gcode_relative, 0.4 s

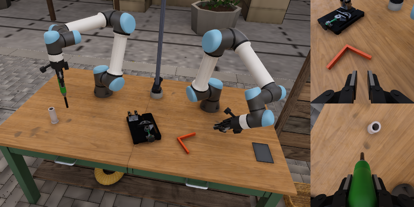R 445 -505 316, 1 -1 -100, -81 -59 0, 32. L 481 434 178, -33 -71 -62, -90 43 0, 17. Camera 1505 226 1048, -79 -12 -60, -18 98 3

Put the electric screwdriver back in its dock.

T1 G91 G1 X11.9 Y-79.3 Z8.3 A-0.2 B-0.3 C-4.4 S23.6
